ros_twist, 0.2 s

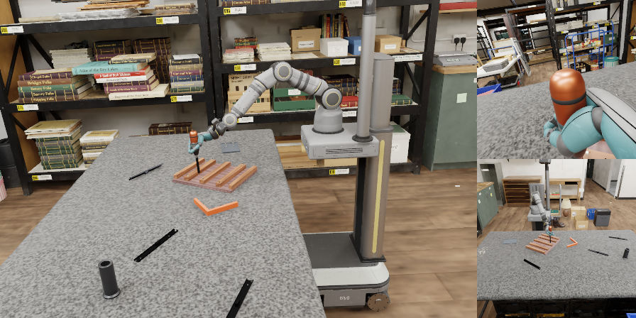R 685 244 167, 40 71 -58, 87 -49 1, 0, tips 13 31 101, 17 38 104, 3 36 101. Base. Camera 423 1842 743, 4 -93 -36, -100 -2 -6

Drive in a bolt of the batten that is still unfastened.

twist: {linear: {x: 0.112, y: -0.060, z: 0.004}, angular: {x: 0.09, y: -0.08, z: 0.00}}
gripper: {position: 0.000}
thumb: {thumb_x: 0.000, thumb_y: 0.000, thumb_z: 0.000}
index: {index_x: 0.000, index_y: 0.000, index_z: 0.000}
middle: {middle_x: 0.000, middle_y: 0.000, middle_z: 0.000}
cmd_vel: {linear: {x: 0.000, y: 0.000}, angular: {z: 0.00}}
